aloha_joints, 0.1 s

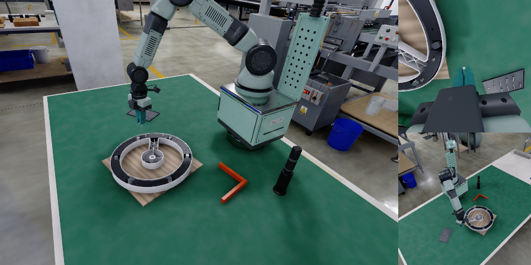R joints 39 53 14 105 -27 25 -27, 426 -253 73, 3 -1 -100, 38 -93 2, 6. Camera 659 572 616, -45 -68 -58, -85 52 6
[0.673, 0.920, 0.249, 1.825, -0.475, 0.430, -0.472, 0.06]

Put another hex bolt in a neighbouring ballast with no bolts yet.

[0.729, 0.913, 0.318, 1.892, -0.458, 0.269, -0.492, 0.00]
